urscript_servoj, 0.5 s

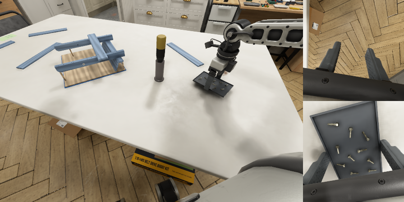R joints 108 71 -122 90 -84 75 -8, 435 -435 28, 0 1 -100, 41 -91 -1, 96. L joints 124 68 -109 124 94 -100 113, 370 314 180, 13 22 -97, -86 50 0, 47. Torso joints 294. Base. Head -20 49. Camera 114 -27 404, 62 -22 -76, -34 -94 0
servoj([1.8763, 1.2339, -2.1308, 1.5675, -1.4623, 1.3039, -0.1369]) # right
rq_move(33) # right
servoj([2.1660, 1.1829, -1.8974, 2.1619, 1.6347, -1.7447, 1.9684]) # left
rq_move(145) # left
set_torso([0.294])
set_base([0.000, 0.000, 0.0000])
set_head([-0.3482, 0.8567])

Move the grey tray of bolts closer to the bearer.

servoj([1.9723, 1.2513, -2.0695, 1.5891, -1.4460, 1.4554, -0.1273]) # right
rq_move(65) # right
servoj([2.1661, 1.1864, -1.8978, 2.1640, 1.6335, -1.7442, 1.9675]) # left
set_base([0.000, 0.000, 0.0003])
